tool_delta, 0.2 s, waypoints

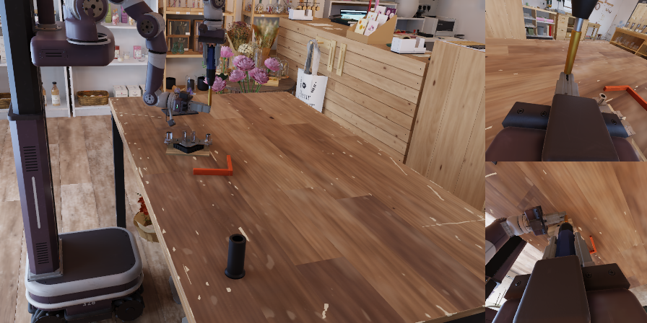R -91 358 1717, 1 100 0, 99 -1 -16, 33. L -100 541 1716, 98 10 -17, -17 0 -99, 3. Base. Camera 1426, 3 40 91, 100 -7 0

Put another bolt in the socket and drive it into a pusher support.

R500500499501500500489 L501500500501499500521 B500501500
